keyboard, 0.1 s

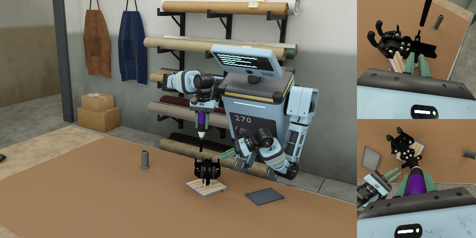R 116 534 1524, -1 100 -2, -95 0 31, 34. L 222 683 1516, -88 48 5, 6 1 100, 13. Base. Camera 822, 0 31 95, 100 -2 0

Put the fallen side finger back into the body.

R> x34 L> d4 r18 s6 e2 l1 z18
